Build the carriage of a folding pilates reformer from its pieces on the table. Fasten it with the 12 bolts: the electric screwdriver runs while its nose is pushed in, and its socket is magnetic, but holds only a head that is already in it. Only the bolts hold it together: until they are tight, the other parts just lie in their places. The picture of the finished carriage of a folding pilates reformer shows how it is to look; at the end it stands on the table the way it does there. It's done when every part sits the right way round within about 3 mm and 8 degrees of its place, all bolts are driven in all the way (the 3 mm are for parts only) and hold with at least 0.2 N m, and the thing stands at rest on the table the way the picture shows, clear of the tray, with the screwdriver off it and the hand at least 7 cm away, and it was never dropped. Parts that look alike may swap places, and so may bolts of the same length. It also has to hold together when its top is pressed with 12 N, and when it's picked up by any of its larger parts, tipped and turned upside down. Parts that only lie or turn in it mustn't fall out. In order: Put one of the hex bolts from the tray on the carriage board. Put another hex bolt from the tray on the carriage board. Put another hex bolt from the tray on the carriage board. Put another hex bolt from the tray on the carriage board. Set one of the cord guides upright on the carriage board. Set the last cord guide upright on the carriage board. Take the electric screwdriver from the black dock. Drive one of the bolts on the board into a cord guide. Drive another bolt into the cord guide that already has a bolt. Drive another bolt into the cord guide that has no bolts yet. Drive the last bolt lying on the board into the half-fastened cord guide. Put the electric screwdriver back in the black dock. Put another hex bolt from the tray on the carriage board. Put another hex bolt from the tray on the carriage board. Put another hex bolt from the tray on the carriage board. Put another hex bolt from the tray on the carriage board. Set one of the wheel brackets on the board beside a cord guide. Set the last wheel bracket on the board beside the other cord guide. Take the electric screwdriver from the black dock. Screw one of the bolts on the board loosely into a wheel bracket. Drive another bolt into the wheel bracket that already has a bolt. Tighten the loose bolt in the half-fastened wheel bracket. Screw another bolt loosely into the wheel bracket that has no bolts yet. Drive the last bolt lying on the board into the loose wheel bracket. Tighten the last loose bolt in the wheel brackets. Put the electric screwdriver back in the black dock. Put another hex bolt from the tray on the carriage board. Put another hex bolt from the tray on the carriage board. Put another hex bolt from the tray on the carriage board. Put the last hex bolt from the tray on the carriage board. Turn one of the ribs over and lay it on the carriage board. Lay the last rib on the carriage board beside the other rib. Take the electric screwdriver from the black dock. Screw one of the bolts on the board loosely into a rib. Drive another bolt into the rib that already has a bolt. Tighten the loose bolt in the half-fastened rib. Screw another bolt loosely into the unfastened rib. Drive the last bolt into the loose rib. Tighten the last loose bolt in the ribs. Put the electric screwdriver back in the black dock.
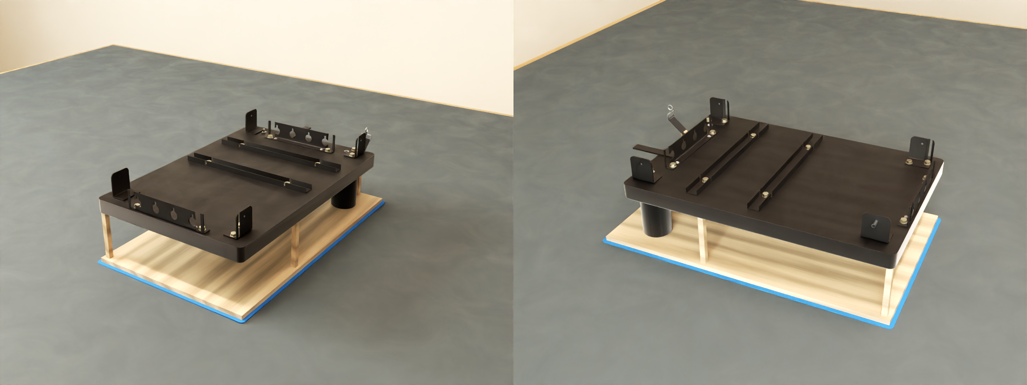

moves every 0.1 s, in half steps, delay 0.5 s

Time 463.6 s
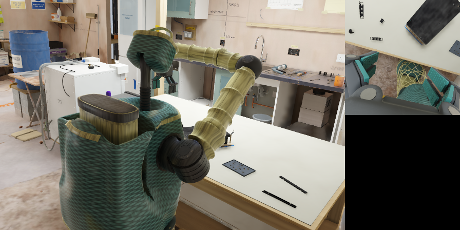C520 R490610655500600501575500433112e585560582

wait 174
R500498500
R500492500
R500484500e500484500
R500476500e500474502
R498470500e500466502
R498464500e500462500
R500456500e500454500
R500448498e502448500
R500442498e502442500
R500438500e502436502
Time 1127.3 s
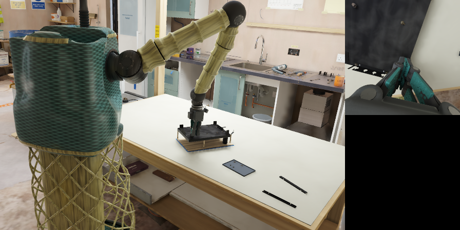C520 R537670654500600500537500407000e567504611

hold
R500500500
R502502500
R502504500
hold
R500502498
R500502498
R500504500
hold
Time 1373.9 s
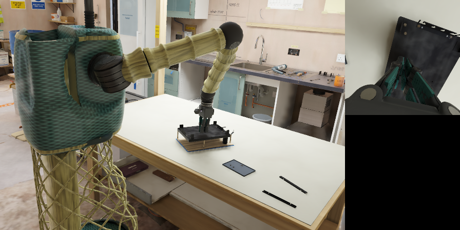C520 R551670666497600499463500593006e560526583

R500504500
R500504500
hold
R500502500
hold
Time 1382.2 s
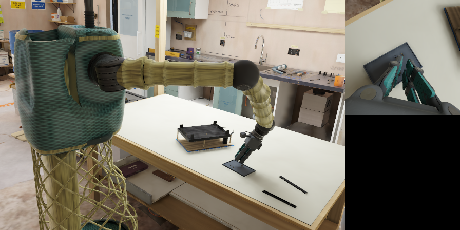C520 R595685609455589506513500599012e568557529

R504514502502504514500
R502512500
R500510500
R498506500500500500500
hold
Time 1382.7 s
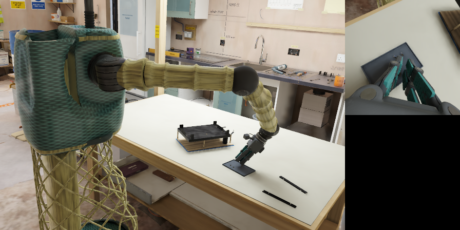C520 R597687609444582509516500599012e569564532

R500502500
hold
hold
hold
hold
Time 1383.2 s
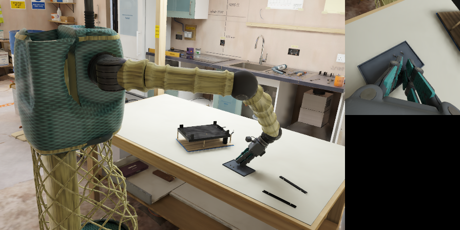C520 R597690609441580510517500599012e569568533

hold
hold
R500502500500500500494
R500500502
hold
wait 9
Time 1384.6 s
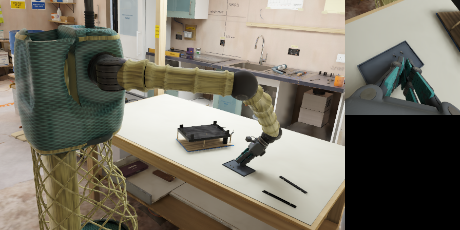C520 R597690609441580510517500599006e569568534

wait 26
R498498500
R498496500
R498490502
R498486502
R498482502
R496480504500498498500
R490478516500494494500
R482476534498492490500
R475476554498488484500
R469476568498484478500
R461476577498480474500
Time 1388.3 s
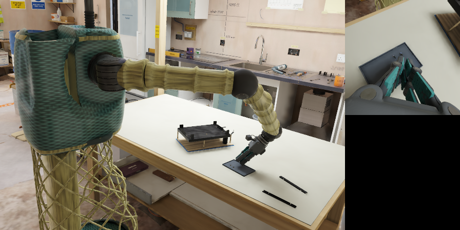C520 R597687609441580510517500599006e569565532

R455476579500480474500
R455474579502480476500e497446564
R457474581502480478500
R457476583502480478500
R457478583502478480500
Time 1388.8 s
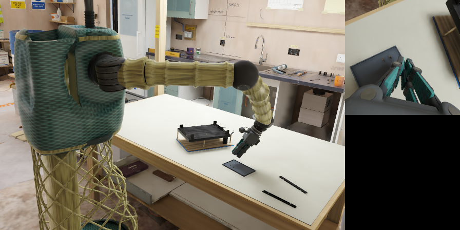C520 R591681622453588503505500600006e569554541

R457476583504478480500
R455476581506480480500
R457478579506482480500
R461482575506482482500
R469488562506484486500
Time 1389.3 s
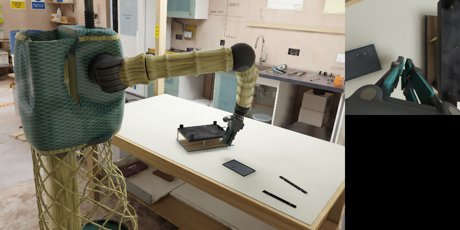C520 R579674645474596496486500599006e568541560

R477494544504488488500
R486502524
R494504512502498498500
R498504506
R500502502
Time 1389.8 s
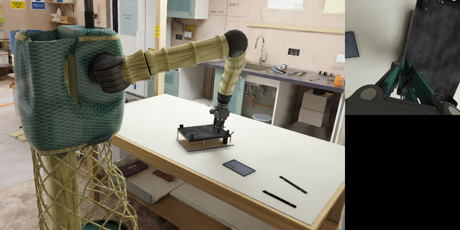C520 R568668666493600497467500595006e563531579

hold
hold
hold
hold
hold
